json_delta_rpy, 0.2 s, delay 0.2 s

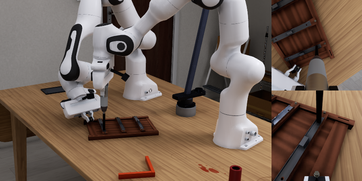R 485 -107 38, -7 77 -64, 100 9 0, 2. L 478 13 206, 0 1 -100, 71 70 0, 32. Camera 1359 1529 774, -54 -78 -31, -83 56 2

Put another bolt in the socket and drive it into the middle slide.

{"right": {"grip": 0.00}, "left": {"grip": 0.00}}
